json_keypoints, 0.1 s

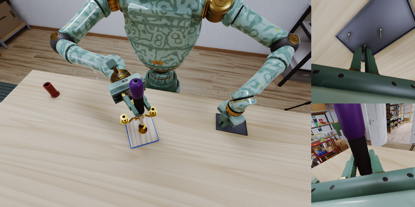R 600 41 314, 72 70 0, 70 -72 1, 29. L 422 383 23, 0 0 -100, 80 60 0, 10. Base. Camera 827 130 690, -56 -12 -82, -21 98 0
{"right": {"points": [514.4, -42.7, 314.5, 583.2, 58.7, 314.1, 617.5, 23.4, 314.4]}, "left": {"points": [421.4, 383.1, 142.9, 433.7, 391.8, 22.9, 409.7, 373.9, 22.9]}, "base": [0.0, 0.0, 0.000]}

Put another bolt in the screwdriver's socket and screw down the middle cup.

{"right": {"points": [514.1, -42.8, 315.2, 592.6, 48.6, 315.0, 607.5, 33.2, 315.1]}, "left": {"points": [421.1, 383.9, 139.4, 433.6, 392.7, 19.4, 409.6, 374.8, 19.3]}, "base": [0.0, 0.1, 0.000]}
